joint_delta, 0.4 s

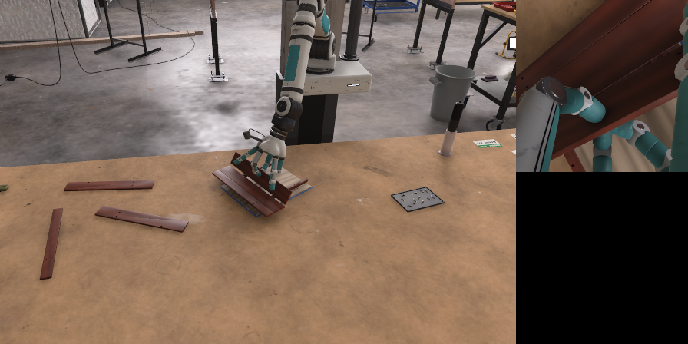R joints 25 40 105 -61 19 -90, 594 -331 62, 26 -43 -87, -44 75 -50, 4, tips 0 -9 133, 100 -32 140, 6 9 133, -6 9 134, -98 -32 142. Torso joints 635. Base. Camera 1744 -494 864, -82 11 -56, 14 99 0

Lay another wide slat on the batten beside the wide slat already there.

R515484461778549388496t500505497i492502504m497495496r504494495l498499499
